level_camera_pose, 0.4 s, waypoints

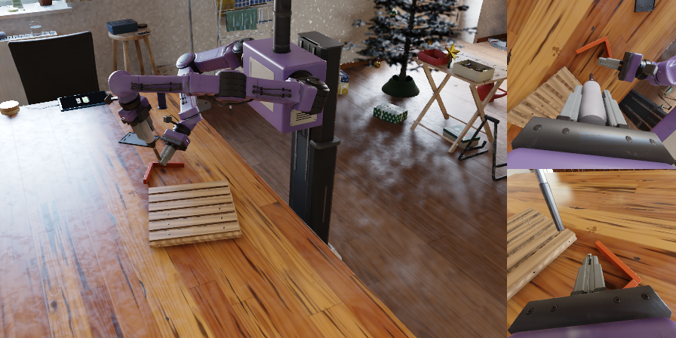R -340 927 1587, -46 56 -69, -84 -2 54, 2. L -365 752 1484, 19 94 29, 53 -35 77, 37. Base. Camera 987, 0 52 86, 100 0 0
R415732647454556431416498554002 L409688621519594529553465577037 B500500500

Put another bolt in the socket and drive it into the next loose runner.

R420727635449543426418500557000 L409688621519594529553465577027
